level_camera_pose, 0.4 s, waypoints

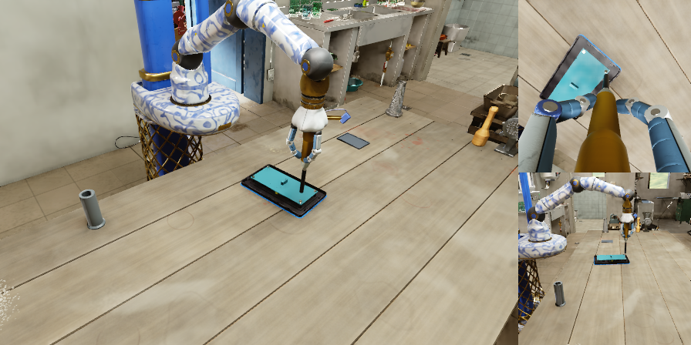R 148 481 792, 2 100 4, -52 4 -85, 21, tips 0 -19 146, 11 16 145, -15 7 145. Base. Camera 679, 2 57 82, 100 -4 0
R537620448502600504448504415021t500500500i500500500m500500500 B500500500

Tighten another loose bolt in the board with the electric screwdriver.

R537625448503600503448504415028t500533478i467469466m537479467
